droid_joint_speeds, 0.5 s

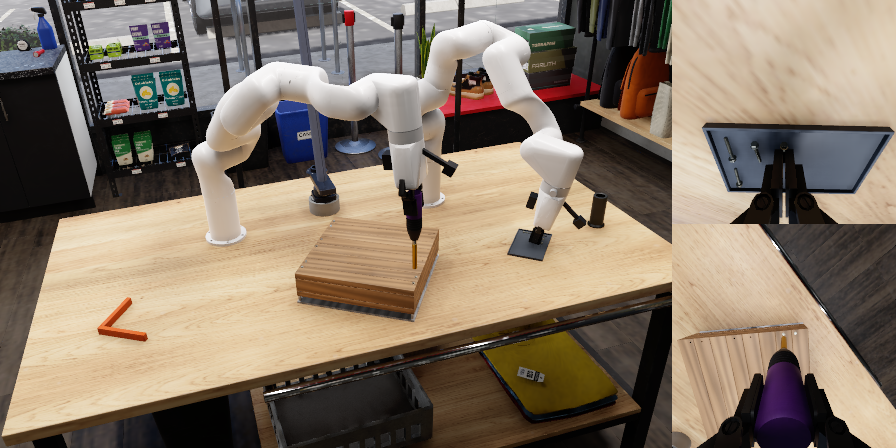R joints 31 39 13 52 -7 84 -10, 588 79 299, 7 8 -99, 77 -64 0, 36. L joints -24 17 -4 130 8 44 16, 431 514 31, -13 -16 -98, 77 -64 0, 2. Camera 1753 -376 946, -85 20 -49, 26 96 -6

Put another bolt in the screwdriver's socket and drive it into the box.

[-0.11, -0.38, 0.04, 0.59, 0.13, -0.27, 0.09, 1.00, 0.00, -0.11, 0.01, 0.00, 0.01, 0.12, -0.06, 1.00]
